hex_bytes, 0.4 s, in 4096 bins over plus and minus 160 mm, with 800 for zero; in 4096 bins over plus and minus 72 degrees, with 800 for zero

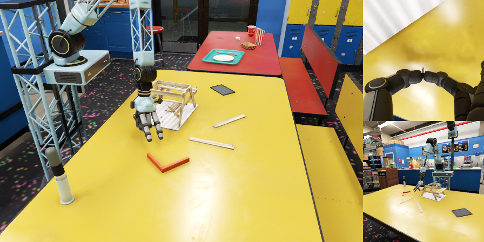R -195 703 1157, -10 99 -14, 57 -6 -82, 0, tips 0 -14 158, 30 119 161, 0 9 160, -30 122 159. Base. Camera 729, 0 49 87, 100 1 0

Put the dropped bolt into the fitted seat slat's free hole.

82A7BD60B8227DD7C4FFF8008008008007AE8448007E57FE8007C283A800800800
